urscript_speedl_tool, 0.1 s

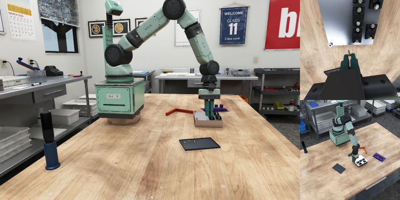R 290 288 951, 0 99 -14, 100 0 1, 8. Camera 372, 0 22 98, 100 2 0

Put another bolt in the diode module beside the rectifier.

speedl(in_tool([0.183, 0.103, -0.052, 0.08, -0.70, 0.21]), a=5)
rq_move(254)
